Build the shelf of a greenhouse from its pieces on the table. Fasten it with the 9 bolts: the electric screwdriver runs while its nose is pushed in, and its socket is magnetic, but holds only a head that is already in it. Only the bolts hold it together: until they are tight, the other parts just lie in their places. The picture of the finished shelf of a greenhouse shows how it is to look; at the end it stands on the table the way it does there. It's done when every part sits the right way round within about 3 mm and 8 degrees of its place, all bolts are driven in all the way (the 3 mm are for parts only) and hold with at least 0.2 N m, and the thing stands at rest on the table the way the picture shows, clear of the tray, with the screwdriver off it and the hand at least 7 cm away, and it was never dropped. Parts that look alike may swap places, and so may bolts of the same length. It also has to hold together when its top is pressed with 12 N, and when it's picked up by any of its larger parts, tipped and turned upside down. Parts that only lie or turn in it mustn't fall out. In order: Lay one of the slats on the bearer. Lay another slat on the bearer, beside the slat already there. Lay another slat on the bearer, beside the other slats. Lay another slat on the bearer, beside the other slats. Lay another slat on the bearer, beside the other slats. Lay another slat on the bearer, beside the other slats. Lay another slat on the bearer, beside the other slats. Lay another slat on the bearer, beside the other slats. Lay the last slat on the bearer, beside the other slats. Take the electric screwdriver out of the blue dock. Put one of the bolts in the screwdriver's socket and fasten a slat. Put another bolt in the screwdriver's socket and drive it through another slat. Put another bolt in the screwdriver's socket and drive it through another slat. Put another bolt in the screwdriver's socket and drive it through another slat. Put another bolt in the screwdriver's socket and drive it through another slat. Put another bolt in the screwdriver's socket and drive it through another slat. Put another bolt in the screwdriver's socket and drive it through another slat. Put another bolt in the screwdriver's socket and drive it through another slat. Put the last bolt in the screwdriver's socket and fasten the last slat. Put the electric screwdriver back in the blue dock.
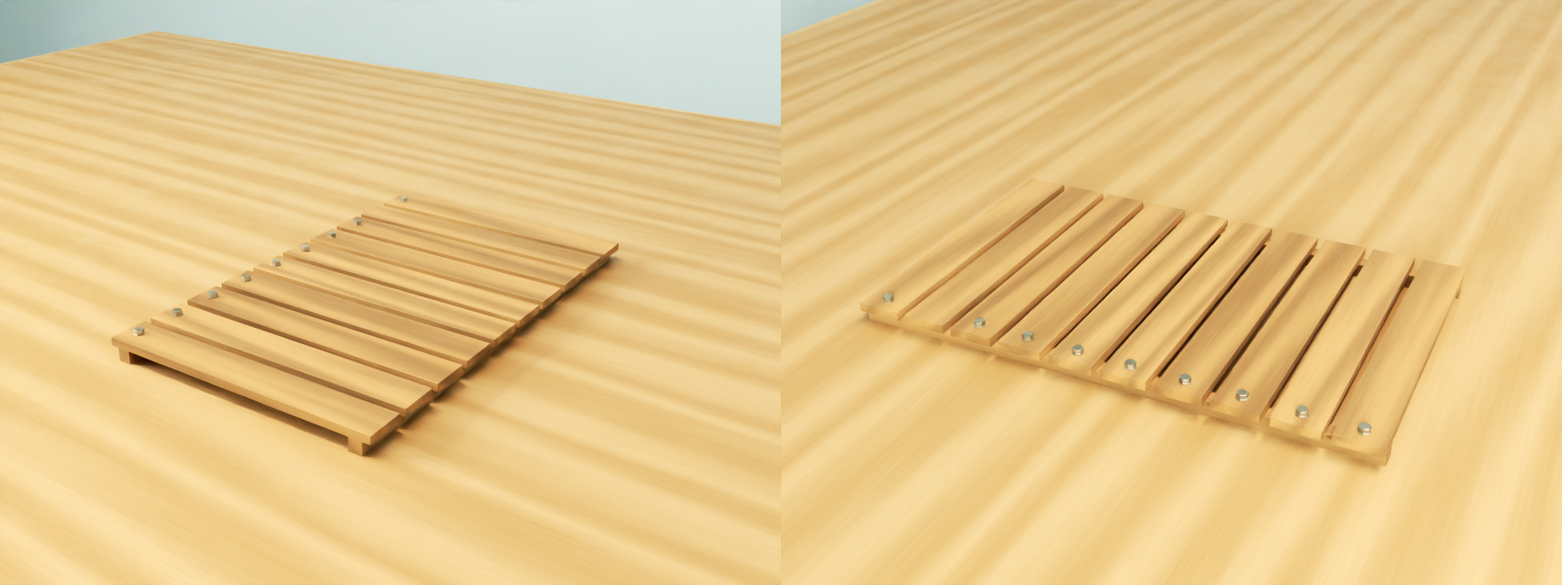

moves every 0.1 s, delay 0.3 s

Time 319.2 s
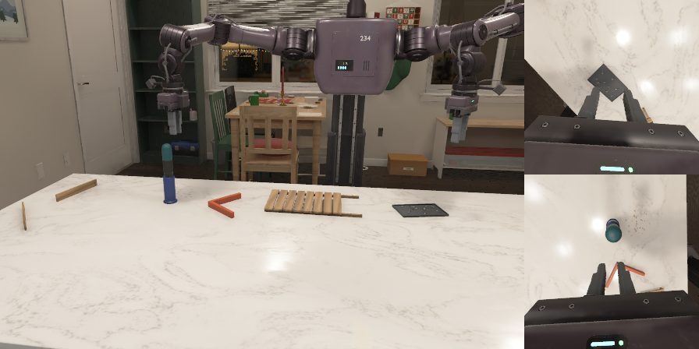C517 R429567576500600500535500594018e457486644 L642565547499600500431499427038e694480598

B501453500
B500449500
B500445500
B501441500
B501440500
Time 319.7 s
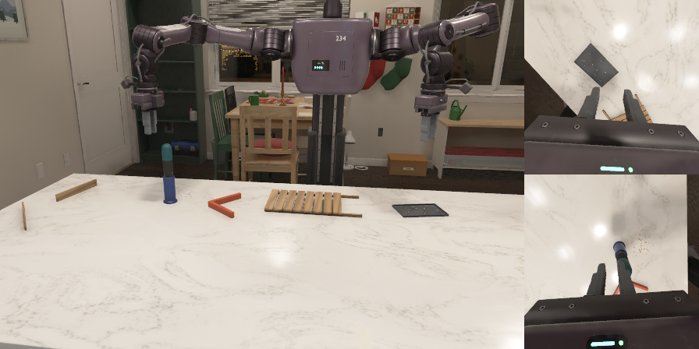C517 R409567579500600500535500594018e436486646 L622565549500600499431499427038e673480600

B500440499
B500440499
B500441500
B501443500
B501447500
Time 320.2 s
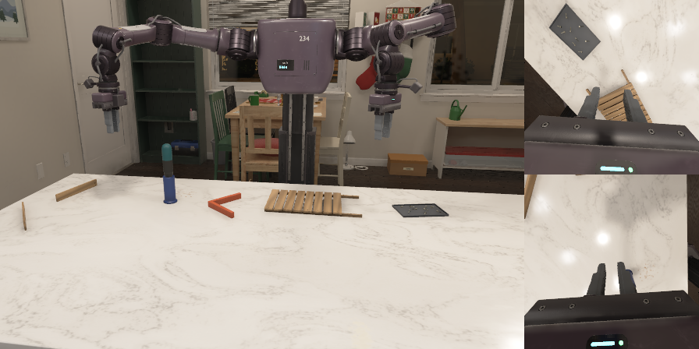C517 R373567584500600500535500594018e404486651 L586565554500600500431499428038e642480605

B500452500
B500458500
B500463500
B500470500
B500477500
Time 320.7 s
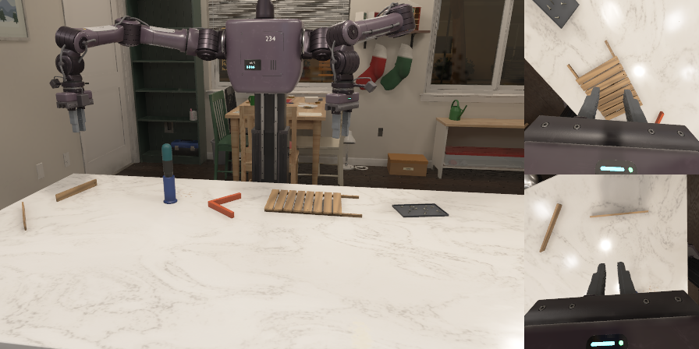C517 R347568587500600500535500594018e375486655 L560565558500600499431500428038e612480609

B501485500
B501493500
hold
hold
R502498502
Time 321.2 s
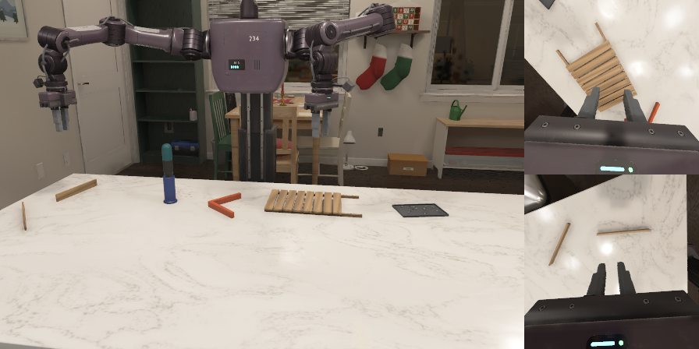C517 R331567590500600500535500594018e359485657 L544565560500600499431499428038e597480611

hold
hold
hold
hold
hold
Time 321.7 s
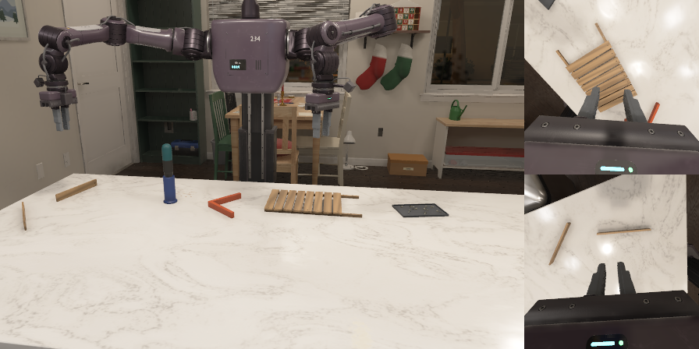C517 R332567589500600500535500594018e359486657 L545565560500600499431499428038e596480611

hold
hold
hold
hold
hold
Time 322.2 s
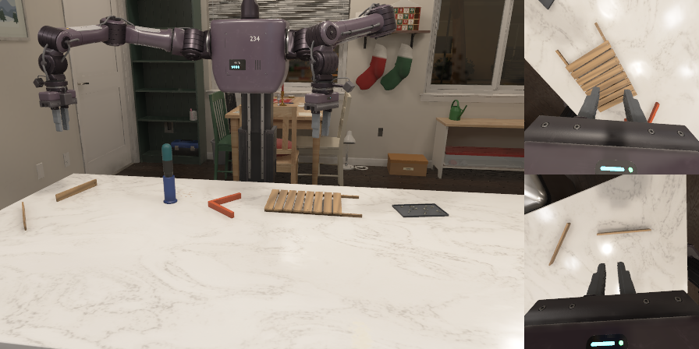C517 R332567590500600500535500594018e359486657 L545565560500600500431499428038e596480611

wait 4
R500504503
R498511506
R495523511
R491534515
R489542519
R489544519
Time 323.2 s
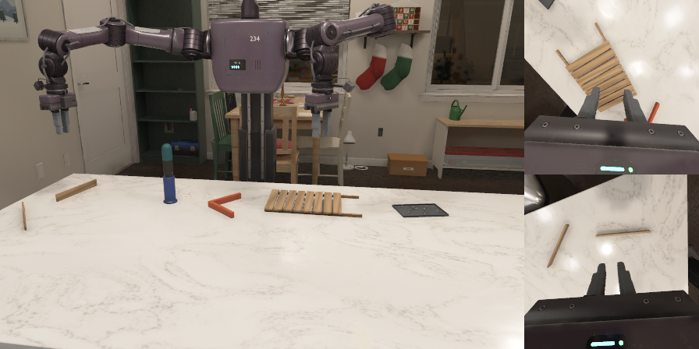C517 R331571591500600500535500594018e359486658 L545565560500600500431499428038e596480611

R489545519e499519501
R489544518 Le498500498
R490542518e501517495
R491540516
R493534514
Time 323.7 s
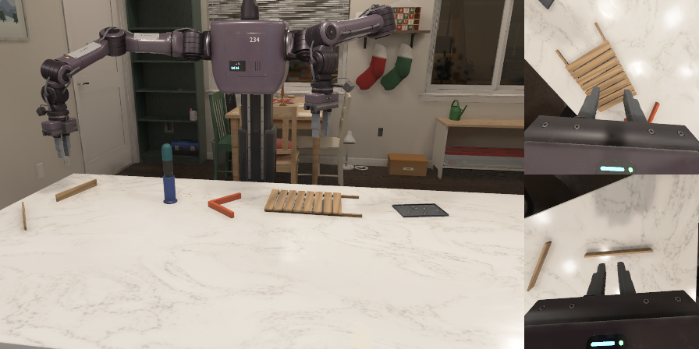C517 R325593599500600500535500594018e357495660 L545565560500600499431499428038e596480611

R495521508e502514494
R498510505
R500503503
hold
hold
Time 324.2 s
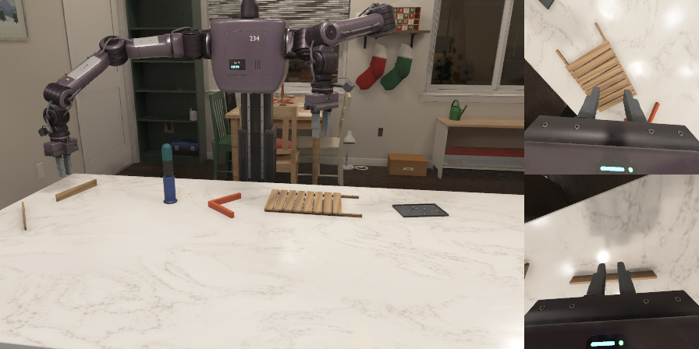C517 R319613607500600500535500594018e358503658 L545565560500600499431499428038e596479611

hold
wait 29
R503499501500506500500
R505500501500515500500
R509500501500526500500
R512500502500535500500
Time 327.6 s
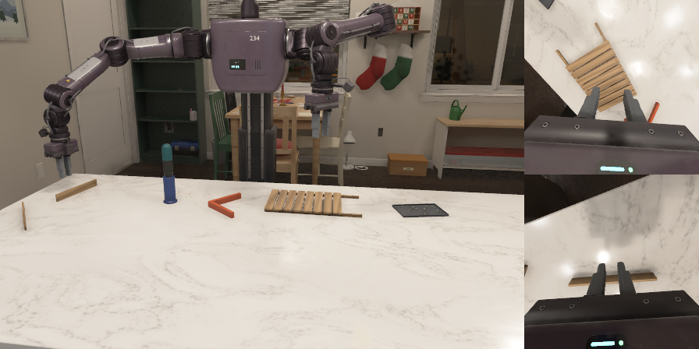C517 R319613607500600500536500593018e358504658 L545565560500600499431499428038e596479611

R513501502500540500500
R514503502500541500500
R515503502500541500500
R515502502500541500500
R515502501500541500500
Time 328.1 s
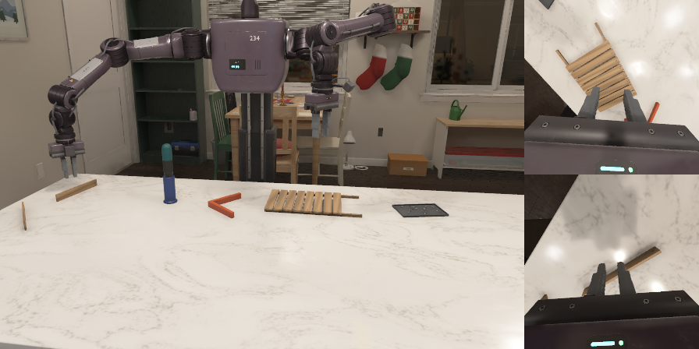C517 R324614607500600500577500563018e357505661 L545565560500600500431499428038e596479611

R515503502500541500500
R513502502500535500500e500500499
R509501502500526500500
R505506501500516500500
R502513501
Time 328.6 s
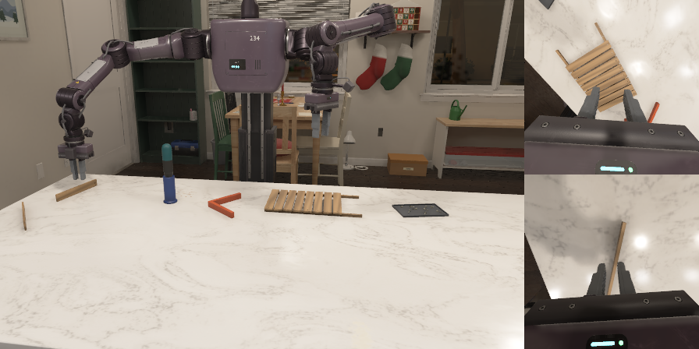C517 R332617608500600500599500484018e357506665 L545565560500600500431499428038e596479611

R502514501
R503511501
R505506499
R507502498
R508501498
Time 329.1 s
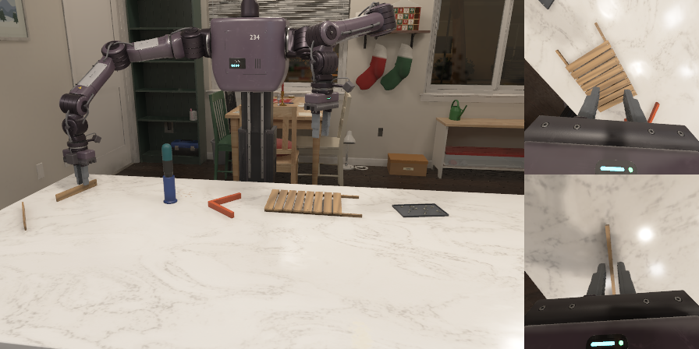C517 R334622608500600500594500465018e358507664 L545565560500600500431499428038e596479611

R506500499500500500505
R504501499
R503503500500500500513
R502503500
R501503500500500500505
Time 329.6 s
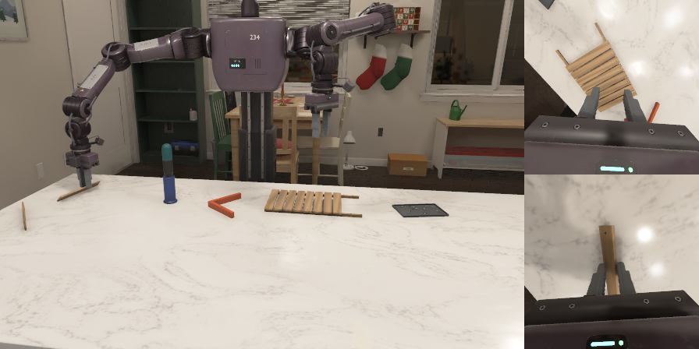C517 R336624607500600500594500465018e358509663 L545565560500600499431499428038e596479611

R501503500
R502504500
R502504501
R501503502500500500495
R501501501
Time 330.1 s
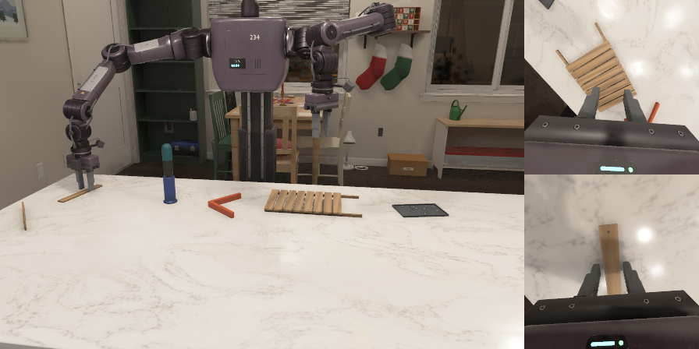C517 R337626607500600500594500465036e358510661 L545565560500600499431499428038e596479611

R501500501
hold
hold
R501500501500500500495
hold
R500500501500500500495
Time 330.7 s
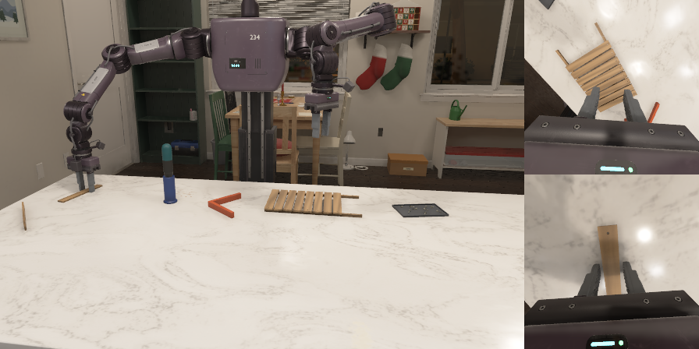C517 R337628607500600500594500465036e359511661 L545565560500600499431499428038e596479611

hold
hold
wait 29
R500497501
R500491501
R503481500499498500500
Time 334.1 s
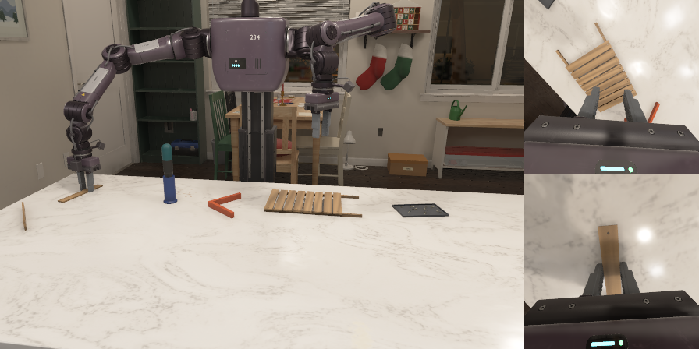C517 R337628607500600501594500465026e359511661 L545565560500600499431499428038e596479611

R508472499499495500500
R517465496500489499500
R526463494500483498500
R533462492500479498500
R536461491500476498500
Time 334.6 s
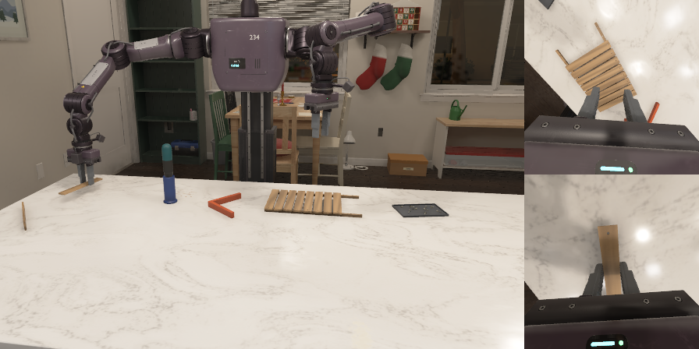C517 R339619606500600500595500470026e357507665 L545565560500600500431499428038e596479611

R537461492500475498500
R538461492501475498500
R538461493501475498500
R538461493501474497500
R534465494501477498500
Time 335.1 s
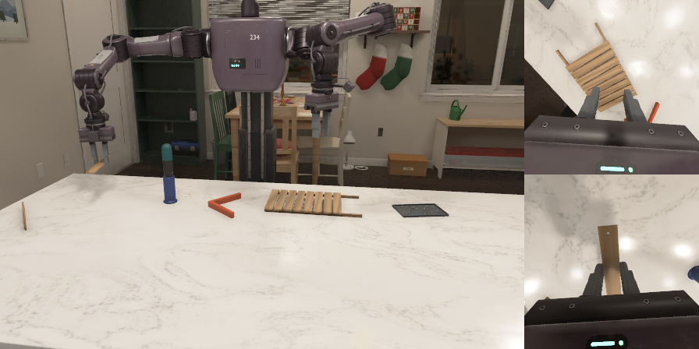C517 R358598602503600500599497513026e356501670 L545565560500600500431499428038e596479611

R530471494501481498500e501488484
R526475495501483498500e502479483 Le498500498
R528476494501481498500e503475479
R537470492501474498500e506471473 Le498503499
R545473489502470499500e511468465
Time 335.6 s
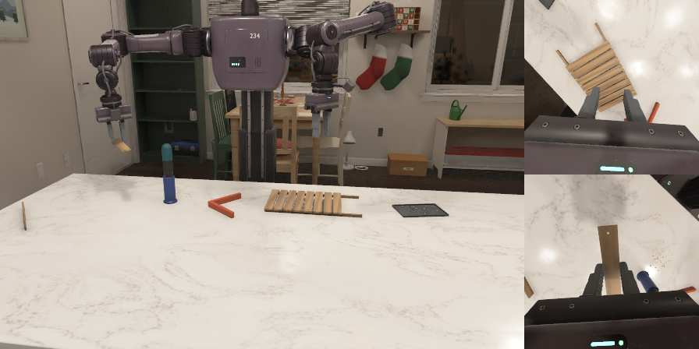C517 R376579598506600504585493552026e356497667 L545565560500600499431499428038e596478610

R549481490503468499500e516468459
R552485488503466498500e522466455
R553494488502465498500e528468453
R552498488502465499500
R551499488503465499500e537483453
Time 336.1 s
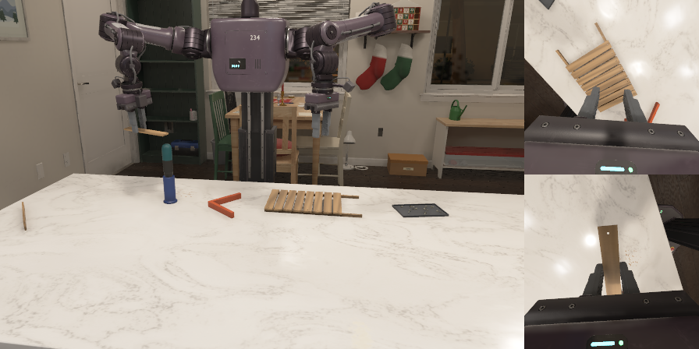C517 R395568594505599510553489584026e361482652 L545565560500600500431499428038e596479611

R551500488503465499500
R550499486502465500500
R549499486502465500500
R549499487503465500500e554490466
R548499488502465501500e561483473
